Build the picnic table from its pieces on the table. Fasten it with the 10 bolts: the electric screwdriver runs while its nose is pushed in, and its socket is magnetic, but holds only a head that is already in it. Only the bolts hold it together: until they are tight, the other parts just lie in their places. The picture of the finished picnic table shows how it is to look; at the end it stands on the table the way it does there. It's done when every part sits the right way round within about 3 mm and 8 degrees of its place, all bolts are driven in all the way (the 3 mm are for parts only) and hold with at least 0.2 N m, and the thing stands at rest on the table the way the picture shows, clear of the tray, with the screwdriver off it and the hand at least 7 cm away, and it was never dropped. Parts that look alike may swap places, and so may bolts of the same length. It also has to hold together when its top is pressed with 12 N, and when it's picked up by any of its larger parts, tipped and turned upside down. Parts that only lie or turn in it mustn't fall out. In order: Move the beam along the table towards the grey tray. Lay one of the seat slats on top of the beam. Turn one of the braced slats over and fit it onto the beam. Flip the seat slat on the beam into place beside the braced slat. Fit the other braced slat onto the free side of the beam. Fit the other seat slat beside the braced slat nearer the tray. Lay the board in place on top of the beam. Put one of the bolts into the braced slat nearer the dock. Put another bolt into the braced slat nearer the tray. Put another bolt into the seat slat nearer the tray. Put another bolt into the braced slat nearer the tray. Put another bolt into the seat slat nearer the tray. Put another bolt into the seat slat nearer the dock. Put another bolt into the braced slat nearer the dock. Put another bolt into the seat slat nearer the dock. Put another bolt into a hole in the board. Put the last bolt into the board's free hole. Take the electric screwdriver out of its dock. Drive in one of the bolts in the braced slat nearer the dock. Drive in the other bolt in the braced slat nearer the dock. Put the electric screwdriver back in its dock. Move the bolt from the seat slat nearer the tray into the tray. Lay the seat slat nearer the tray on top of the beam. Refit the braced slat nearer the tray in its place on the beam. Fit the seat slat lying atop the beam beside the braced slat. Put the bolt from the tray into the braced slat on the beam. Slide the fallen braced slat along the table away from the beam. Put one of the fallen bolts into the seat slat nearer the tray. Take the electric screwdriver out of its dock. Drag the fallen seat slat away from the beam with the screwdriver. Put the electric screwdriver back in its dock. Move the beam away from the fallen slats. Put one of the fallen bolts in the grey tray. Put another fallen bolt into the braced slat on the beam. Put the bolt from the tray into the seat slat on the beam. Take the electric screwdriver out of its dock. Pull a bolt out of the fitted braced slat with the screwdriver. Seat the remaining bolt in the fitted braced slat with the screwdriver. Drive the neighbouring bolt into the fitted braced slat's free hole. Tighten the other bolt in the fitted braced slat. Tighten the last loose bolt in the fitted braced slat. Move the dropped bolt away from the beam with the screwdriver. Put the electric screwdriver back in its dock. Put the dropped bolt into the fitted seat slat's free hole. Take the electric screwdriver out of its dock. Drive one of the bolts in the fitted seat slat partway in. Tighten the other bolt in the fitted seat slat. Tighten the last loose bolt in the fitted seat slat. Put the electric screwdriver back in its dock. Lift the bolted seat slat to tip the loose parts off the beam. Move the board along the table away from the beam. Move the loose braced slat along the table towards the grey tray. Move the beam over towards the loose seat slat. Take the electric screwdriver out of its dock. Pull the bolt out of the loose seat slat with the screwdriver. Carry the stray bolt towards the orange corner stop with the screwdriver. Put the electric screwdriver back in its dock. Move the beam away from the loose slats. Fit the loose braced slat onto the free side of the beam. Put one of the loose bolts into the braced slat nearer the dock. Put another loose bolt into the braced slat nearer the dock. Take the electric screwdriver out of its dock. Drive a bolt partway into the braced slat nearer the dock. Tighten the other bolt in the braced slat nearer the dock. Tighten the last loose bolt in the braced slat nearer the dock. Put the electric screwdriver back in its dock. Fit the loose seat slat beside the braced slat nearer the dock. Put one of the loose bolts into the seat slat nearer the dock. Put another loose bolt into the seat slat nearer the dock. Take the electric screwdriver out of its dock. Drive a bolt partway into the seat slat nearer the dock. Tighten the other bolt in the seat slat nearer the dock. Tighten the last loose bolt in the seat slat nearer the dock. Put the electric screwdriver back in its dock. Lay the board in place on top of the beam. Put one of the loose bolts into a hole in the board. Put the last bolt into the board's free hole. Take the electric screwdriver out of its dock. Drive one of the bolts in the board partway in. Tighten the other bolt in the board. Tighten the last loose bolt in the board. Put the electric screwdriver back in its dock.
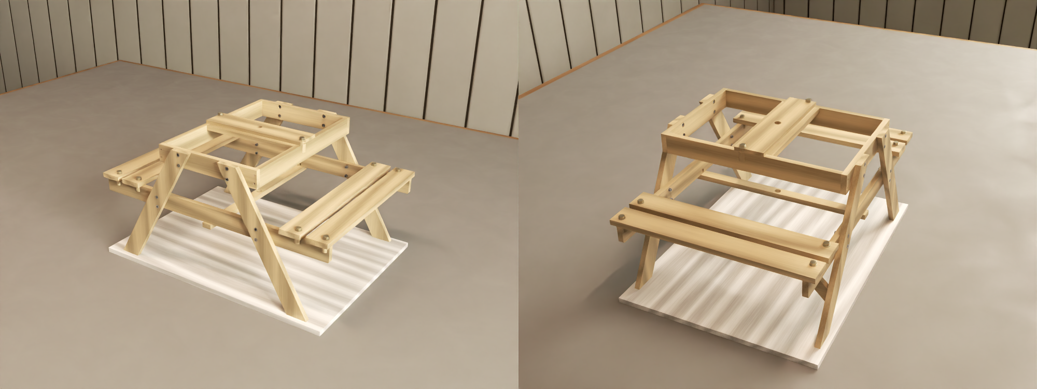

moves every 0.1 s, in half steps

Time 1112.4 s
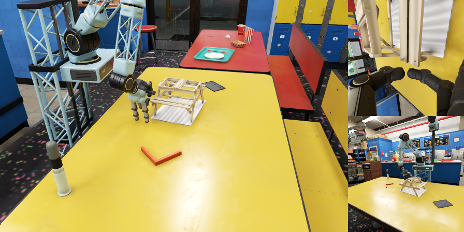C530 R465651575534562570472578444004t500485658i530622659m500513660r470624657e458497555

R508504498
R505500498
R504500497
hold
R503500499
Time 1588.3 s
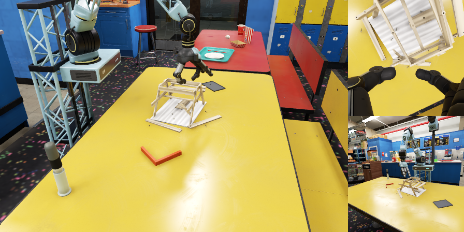C530 R516623568504600502579496561039t500467658i530625657m500530660r470624657e430474566

R492442575
R491444577
R489450580
R489456585
R489458585e478484533
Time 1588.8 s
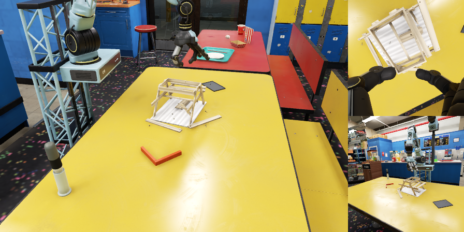C530 R513608589503600502579496561039t500467658i530625657m500530660r470624657e421466579

R490460587
R490466587
R491476588
R493486580
R494494567
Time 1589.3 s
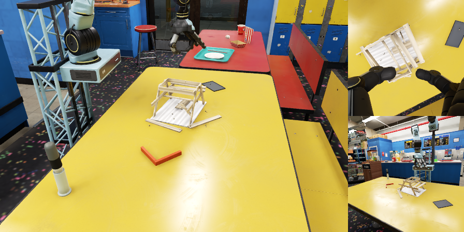C530 R510600613503600501579496561039t500467658i530625657m500530660r470624657e417464588

R495498547
R498500529
R501500512
hold
hold
hold
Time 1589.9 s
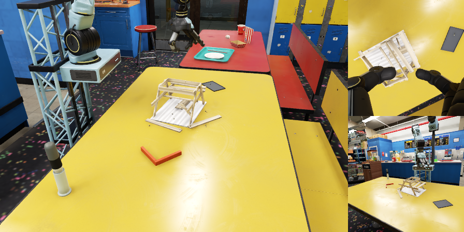C530 R510600620503600502579496561039t500467658i530625657m500530660r470624657e418464590

hold
Rt500498502i500499501m500502502r500499500
Rt500488512i500492507m500513511r500492506
Rt500466520i500480515m500535519r500481514
Rt500452517i500472518m500551516r500473517
Rt500456508i500475515m500545507r500474515
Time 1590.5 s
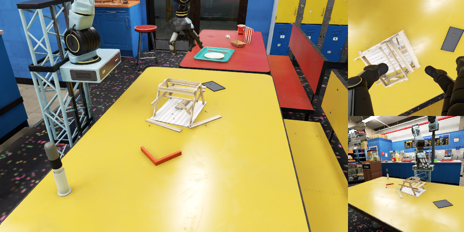C530 R510600620503600502579496561102t500439677i530607670m500564679r470608670e418464590

Ri500483508
Rt500484497m500510498
hold
hold
hold
